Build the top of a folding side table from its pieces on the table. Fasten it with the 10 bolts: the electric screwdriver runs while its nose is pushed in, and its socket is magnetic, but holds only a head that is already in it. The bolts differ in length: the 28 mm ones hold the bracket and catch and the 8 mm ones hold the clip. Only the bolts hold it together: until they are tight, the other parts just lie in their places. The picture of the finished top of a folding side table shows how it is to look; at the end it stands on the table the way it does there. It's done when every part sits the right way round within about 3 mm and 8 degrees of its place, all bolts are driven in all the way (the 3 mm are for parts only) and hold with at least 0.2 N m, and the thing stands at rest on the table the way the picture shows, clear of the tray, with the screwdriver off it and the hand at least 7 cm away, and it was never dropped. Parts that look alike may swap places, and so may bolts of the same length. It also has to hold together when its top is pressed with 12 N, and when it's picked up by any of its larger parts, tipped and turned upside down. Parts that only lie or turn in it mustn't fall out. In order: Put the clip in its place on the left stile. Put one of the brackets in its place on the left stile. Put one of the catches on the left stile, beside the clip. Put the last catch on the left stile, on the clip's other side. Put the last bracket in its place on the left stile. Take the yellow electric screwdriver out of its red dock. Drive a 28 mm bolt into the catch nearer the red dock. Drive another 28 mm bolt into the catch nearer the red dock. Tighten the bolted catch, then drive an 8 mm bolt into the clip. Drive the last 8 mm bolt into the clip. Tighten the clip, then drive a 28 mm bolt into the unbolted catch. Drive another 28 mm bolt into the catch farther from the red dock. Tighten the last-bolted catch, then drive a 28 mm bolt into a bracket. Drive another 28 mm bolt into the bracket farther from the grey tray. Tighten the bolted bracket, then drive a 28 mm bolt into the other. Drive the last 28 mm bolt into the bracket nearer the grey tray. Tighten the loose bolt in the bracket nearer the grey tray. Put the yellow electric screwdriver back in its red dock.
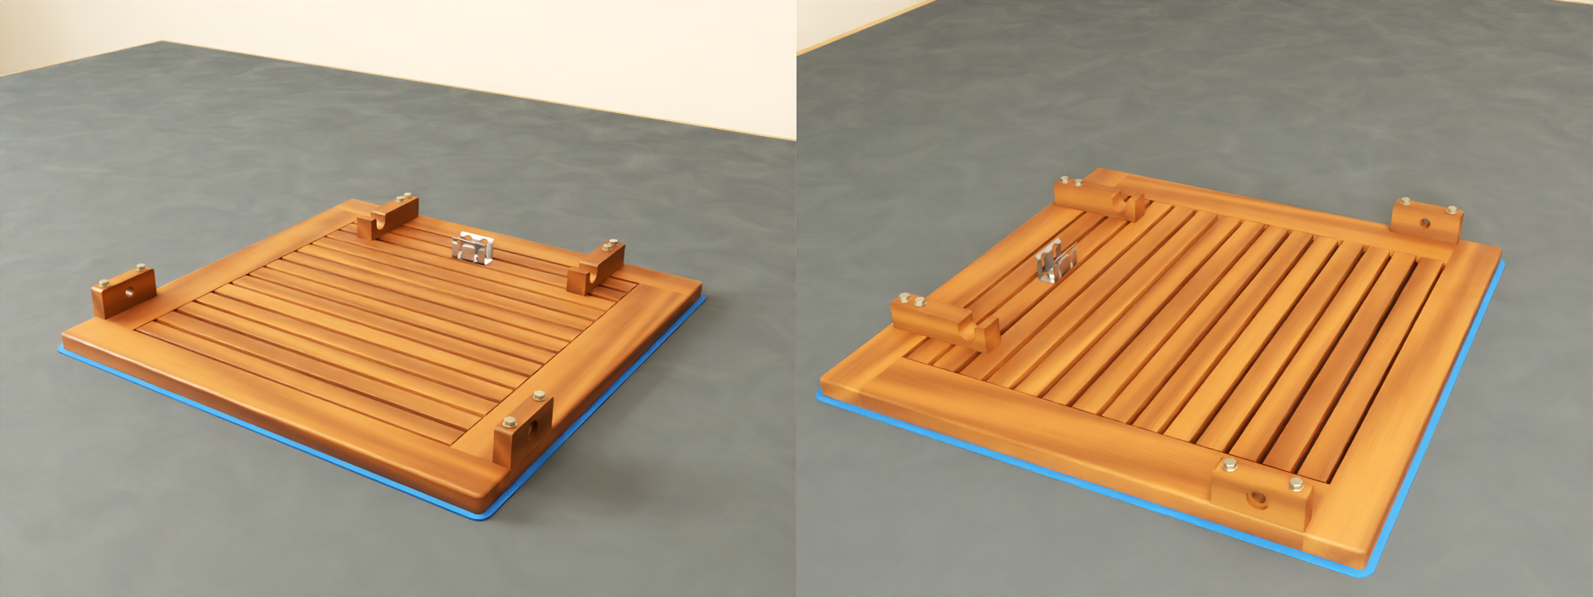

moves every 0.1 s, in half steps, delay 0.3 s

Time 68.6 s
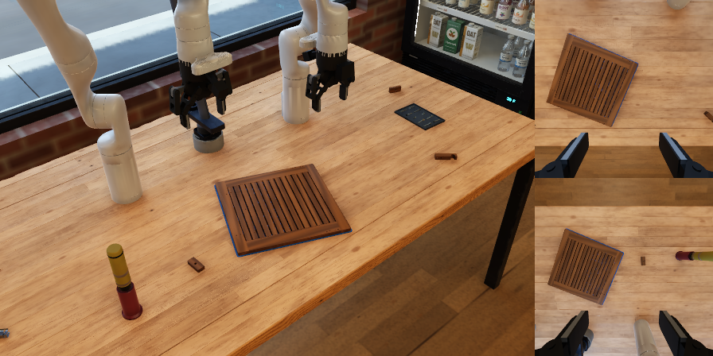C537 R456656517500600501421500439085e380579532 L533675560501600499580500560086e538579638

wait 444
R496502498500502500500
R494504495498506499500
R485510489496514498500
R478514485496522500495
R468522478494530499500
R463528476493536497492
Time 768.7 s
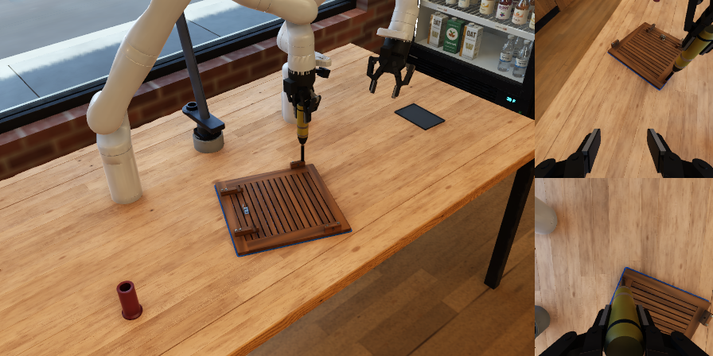C537 R517701591501600500561499421033e446591571 L578694608473586457416501555061e562589703

hold
hold
hold
hold
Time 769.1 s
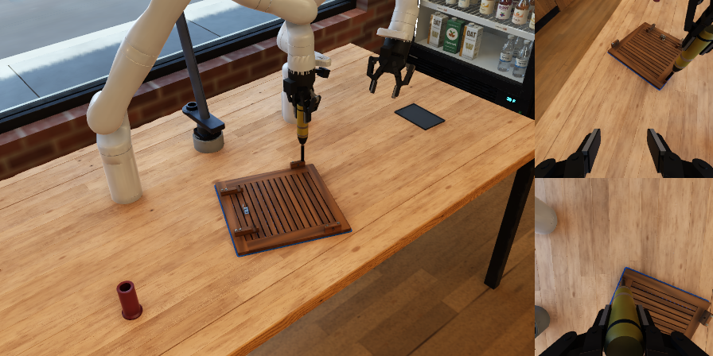C537 R517701591501600500561499421033e446591571 L578694608473586457416501555061e562589703

hold
hold
hold
hold
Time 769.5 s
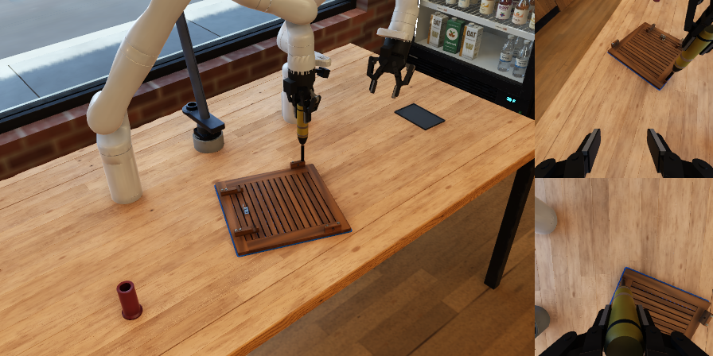C537 R517701591501600500561499421033e446591571 L578694608473586457416501555061e562589703

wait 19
R498504499
R498498499
R498486499
R496478498e493494492
R491474496
R483476494
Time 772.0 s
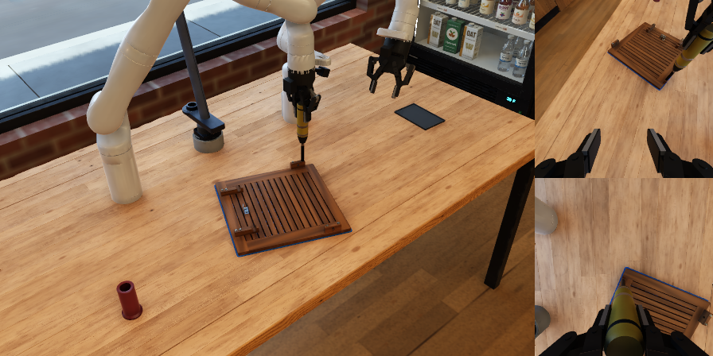C537 R517700591501600500561499421033e445591571 L578694608473586457416501555061e562589703

R476492495
R472498493
R476498495498500499500
R482500496
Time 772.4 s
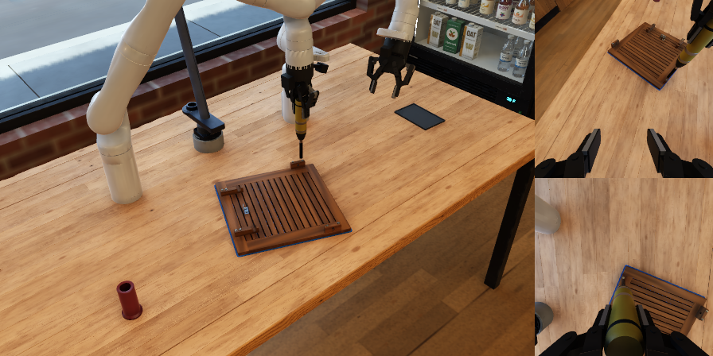C537 R516697590501600500561499420033e443589570 L578694608473586457416501555061e562589703

R489504499
R496504498
hold
R501500498
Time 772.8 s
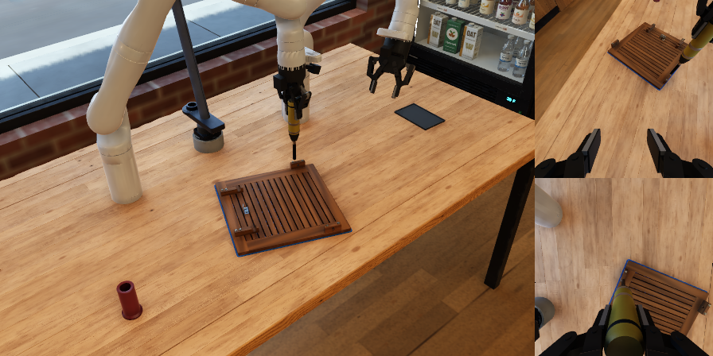C537 R510697589502600499561499420033e439587569 L578694608473586457416501555061e562589703

hold
hold
hold
hold
hold
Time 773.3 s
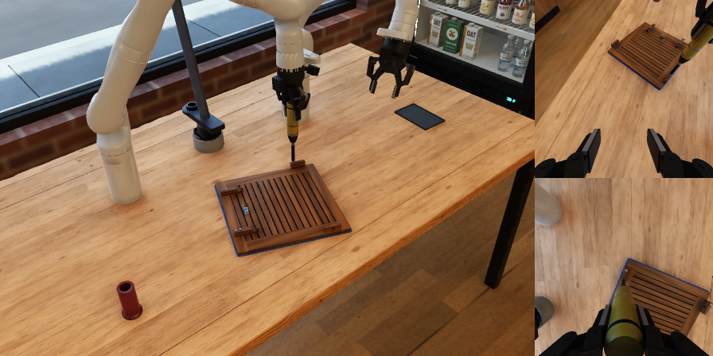C537 R510698589501600499561499421033e439587569 L578694608473586457416501555061e562589703

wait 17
R499500502
R497502501
R497504501
R497504501
R497504501
R497504501
hold
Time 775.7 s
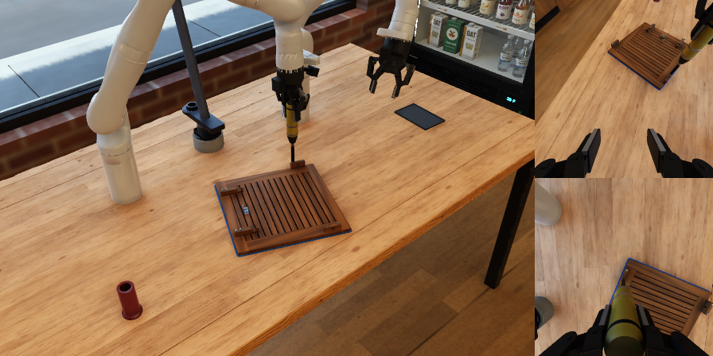C537 R509698589501600499561498421033e439587569 L578694608473586457416501555061e562589703

hold
hold
hold
hold
